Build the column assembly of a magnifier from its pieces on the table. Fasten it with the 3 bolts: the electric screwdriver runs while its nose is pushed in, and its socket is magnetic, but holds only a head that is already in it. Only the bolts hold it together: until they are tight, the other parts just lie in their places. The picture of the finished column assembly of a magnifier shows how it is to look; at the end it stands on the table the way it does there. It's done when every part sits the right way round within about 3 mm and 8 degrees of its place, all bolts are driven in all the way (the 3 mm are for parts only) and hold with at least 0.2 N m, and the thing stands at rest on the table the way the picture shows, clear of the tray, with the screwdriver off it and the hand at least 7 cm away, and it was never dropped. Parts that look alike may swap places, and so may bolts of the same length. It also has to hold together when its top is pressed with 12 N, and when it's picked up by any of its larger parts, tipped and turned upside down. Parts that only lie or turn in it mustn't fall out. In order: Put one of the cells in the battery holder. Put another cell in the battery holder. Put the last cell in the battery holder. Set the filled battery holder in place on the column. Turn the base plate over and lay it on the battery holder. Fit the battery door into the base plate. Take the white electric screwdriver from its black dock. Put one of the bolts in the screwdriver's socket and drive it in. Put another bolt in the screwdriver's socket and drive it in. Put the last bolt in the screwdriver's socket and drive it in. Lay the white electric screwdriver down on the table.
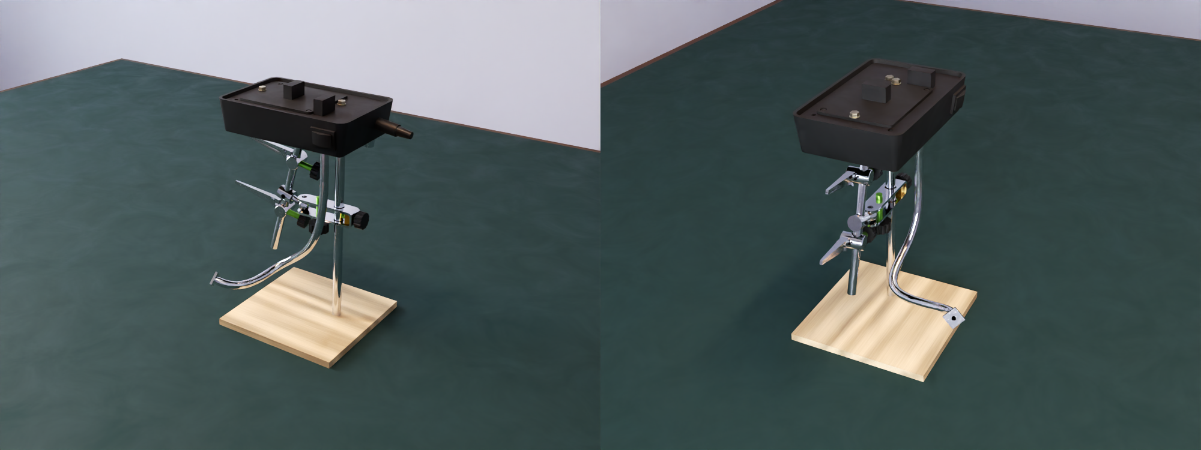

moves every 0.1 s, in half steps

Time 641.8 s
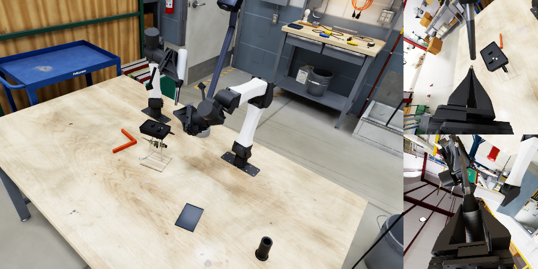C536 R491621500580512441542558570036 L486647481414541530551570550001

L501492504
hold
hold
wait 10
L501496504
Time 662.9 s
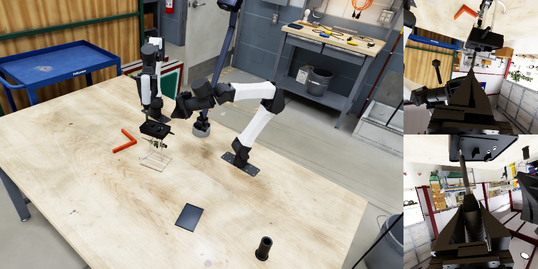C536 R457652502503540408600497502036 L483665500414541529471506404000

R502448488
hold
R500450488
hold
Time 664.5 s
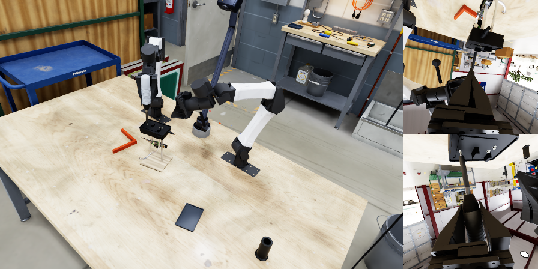C536 R457652502503539408600497502036 L483665500414541529471506404000

R492450488
R494450491
hold
R495450493
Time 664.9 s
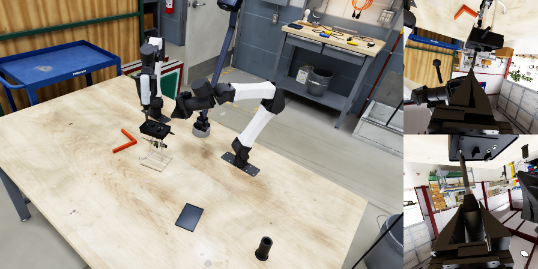C536 R456652502504539408600496503036 L483665500414541529471506404000

hold
R495450495
hold
hold
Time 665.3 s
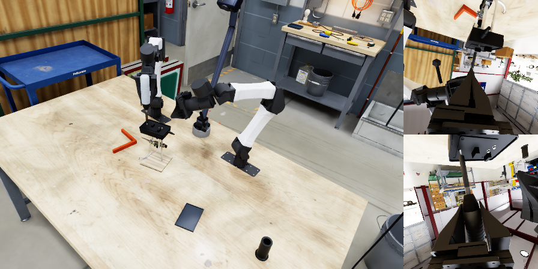C536 R456652502504539408600496503036 L483665500414541529471506404000

hold
R495450495
hold
R495450495
R495450495
hold
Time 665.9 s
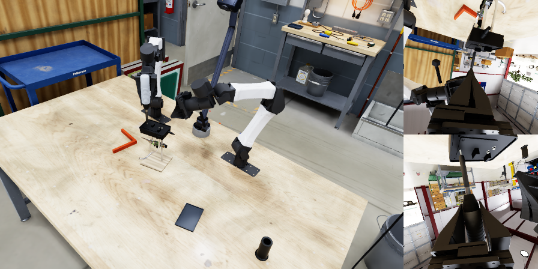C536 R456652503504539408600496503036 L483665500414541529471506404000

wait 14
R493450493
R492450490
R494448487
R498448486
hold
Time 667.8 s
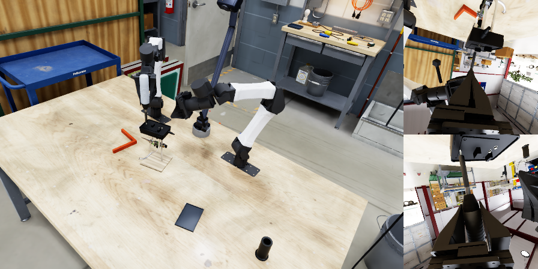C536 R455652502504539408600496502036 L483665500414541529471506404000

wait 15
R500442486479502502500
R502434486477502502500
R500430486475502502500
R497428485473500501500
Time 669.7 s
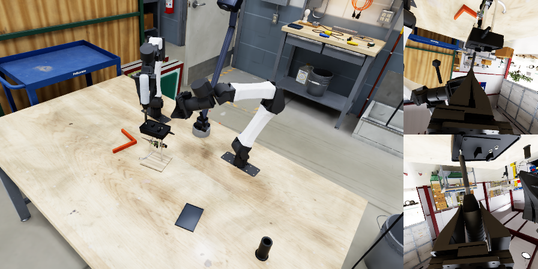C536 R456652502502540408600497501036 L483665500414541529471506404000

R499430484
R505434481474500499500
R505436483
R504430487470500499500
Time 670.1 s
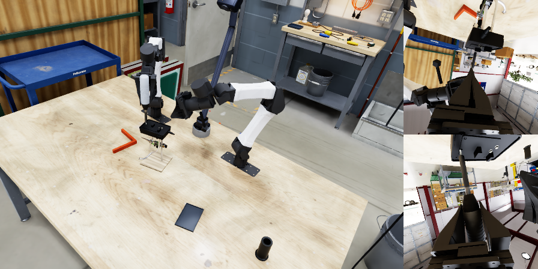C536 R456652502502540408600497501036 L483665500414541529471506404000

R502436488472500499500
R500448490476500500500
R502452490480500499500
R504452489
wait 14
R502452490
R504452490
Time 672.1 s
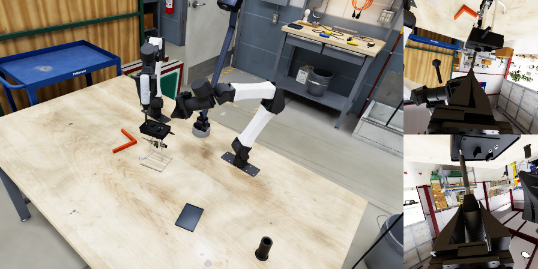C536 R456652502502539408600497501036 L483665500414541529471506404000

hold
R504452490
R503452492
R501452492
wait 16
R503452492
hold
hold
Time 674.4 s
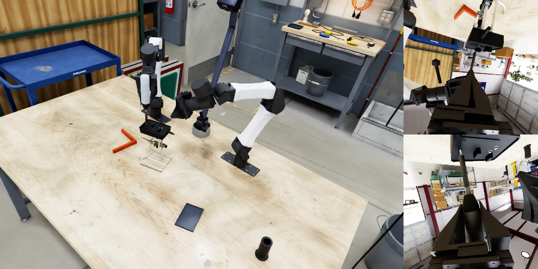C536 R456652503502539408600497501036 L483665500414541529471506404000

hold
R503452492
hold
R501452492
R501452492
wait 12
R503452492
R506452491
R506450489
